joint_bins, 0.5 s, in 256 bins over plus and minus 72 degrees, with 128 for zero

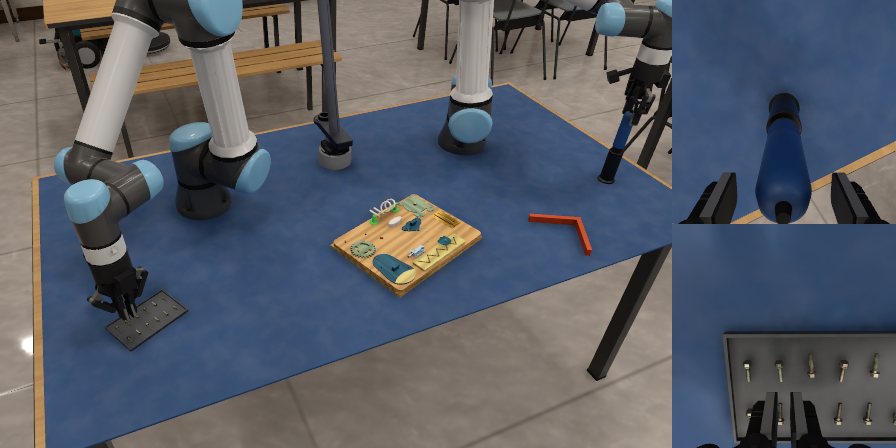R joints -52 8 130 139 87 -78, 437 -662 55, 5 2 -100, -44 90 0, 8. L joints -57 -6 115 108 90 3, 404 702 219, 0 -1 -100, -87 50 0, 58. Camera 1337 -579 925, -71 31 -63, 40 92 1

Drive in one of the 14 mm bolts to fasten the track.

127 130 128 130 127 127 27 128 130 133 135 128 128 173
